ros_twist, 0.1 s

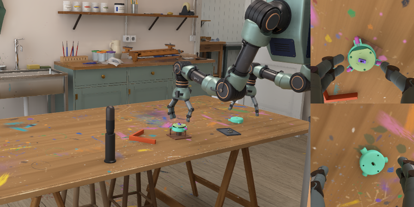R 552 -238 70, 11 7 -99, 82 56 13, 126, tips 0 -75 146, 12 75 147, -12 74 146. L 530 227 93, 1 1 -100, -95 -30 -1, 69, tips 0 44 145, 12 -42 146, -12 -42 147. Base. Camera -902 1394 553, 80 -57 -21, -57 -82 3

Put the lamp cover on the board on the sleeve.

right_twist: {linear: {x: 0.000, y: 0.002, z: 0.010}, angular: {x: 0.00, y: 0.00, z: 0.00}}
right_gripper: {position: 0.125}
right_thumb: {thumb_x: 0.000, thumb_y: 0.054, thumb_z: -0.001}
right_index: {index_x: 0.000, index_y: -0.055, index_z: 0.000}
right_middle: {middle_x: 0.000, middle_y: -0.052, middle_z: 0.001}
left_twist: {linear: {x: 0.000, y: 0.000, z: 0.000}, angular: {x: 0.00, y: 0.00, z: 0.00}}
left_gripper: {position: 0.069}
left_thumb: {thumb_x: 0.000, thumb_y: 0.000, thumb_z: 0.000}
left_index: {index_x: 0.000, index_y: 0.000, index_z: 0.000}
left_middle: {middle_x: 0.000, middle_y: 0.000, middle_z: 0.000}
cmd_vel: {linear: {x: 0.000, y: 0.000}, angular: {z: 0.00}}
